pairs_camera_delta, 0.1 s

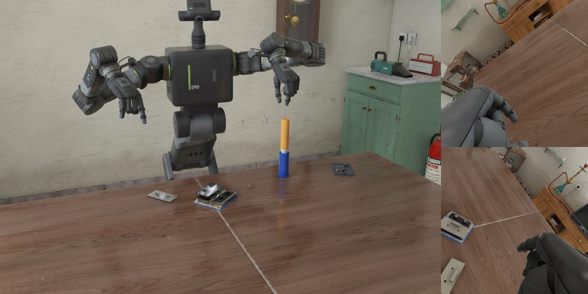R -292 -97 1382, 2 94 33, 76 20 -62, 72, tips 15 -12 123, 15 106 124, 6 44 75, -10 40 66, -21 39 60. L 232 -171 1535, 2 94 33, -45 -29 85, 18, tips 15 -24 125, 15 -69 125, 7 -44 75, -10 -40 66, -21 -40 59. Base. Camera 671, -2 -94 -33

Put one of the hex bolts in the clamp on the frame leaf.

R: position x=+0 y=+0 z=-1 rotation rx=-0.1 ry=+0.0 rz=+0.1 thumb thumb_x=+0 thumb_y=+0 thumb_z=-1 index index_x=+0 index_y=+0 index_z=+0 middle middle_x=+0 middle_y=+0 middle_z=+1 ring ring_x=+0 ring_y=+0 ring_z=-1 little little_x=+0 little_y=+0 little_z=+0 | L: position x=+51 y=-9 z=+22 rotation rx=+0.2 ry=+13.4 rz=+5.2 grip=-1 thumb thumb_x=+0 thumb_y=+0 thumb_z=+0 index index_x=+1 index_y=+0 index_z=+0 middle middle_x=+0 middle_y=+0 middle_z=-1 ring ring_x=+0 ring_y=+0 ring_z=+0 little little_x=+0 little_y=+0 little_z=+0 | base forward=+0 left=+0 turn_left=+0.0
